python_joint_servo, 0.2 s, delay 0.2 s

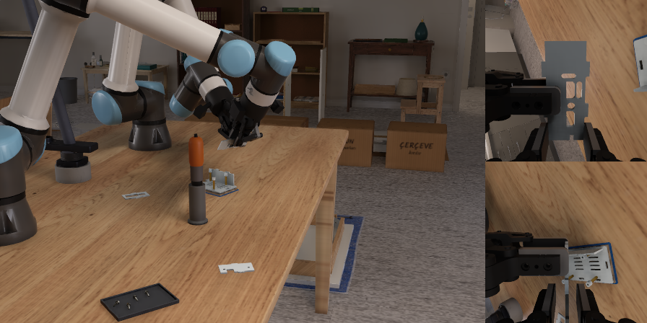R joints 17 23 92 92 59 -39, 496 -14 160, -48 40 -78, 60 -51 -62, 20. L joints 22 17 136 203 76 -101, 493 38 151, 61 -51 -61, -47 40 -79, 33. Camera 910 -1527 524, -25 93 -27, 97 26 0
right.servo_j([0.300, 0.408, 1.600, 1.611, 1.027, -0.686])
right.gripper.move(0.020)
left.servo_j([0.383, 0.293, 2.375, 3.547, 1.323, -1.770])
left.gripper.move(0.033)

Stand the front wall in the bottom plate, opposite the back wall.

right.gripper.move(0.000)
left.gripper.move(0.023)
